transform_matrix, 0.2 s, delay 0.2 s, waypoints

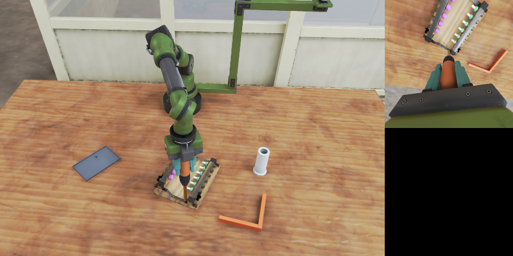R 518 51 182, 0 0 -100, -34 94 0, 32. Camera 1109 109 884, -74 -4 -68, -6 100 0
matrix: -0.939 -0.343 -0.005 0.518 -0.343 0.939 0.000 0.051 0.004 0.001 -1.000 0.182; gripper: 0.032

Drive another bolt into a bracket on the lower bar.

matrix: -0.938 -0.348 0.004 0.517 -0.348 0.938 -0.008 0.051 -0.002 -0.009 -1.000 0.185; gripper: 0.015
